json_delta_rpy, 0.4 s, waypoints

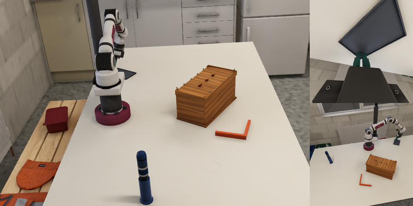R -75 486 21, -33 -7 -94, 20 -98 1, 6. Camera 363 -1603 975, -8 87 -49, 100 5 -8

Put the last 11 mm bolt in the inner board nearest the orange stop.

{"arm": {"position": {"x": -0.1, "y": 0.1, "z": -3.8}, "rotation": {"roll": 0.1, "pitch": 0.0, "yaw": 0.1}, "grip": 0.00}}
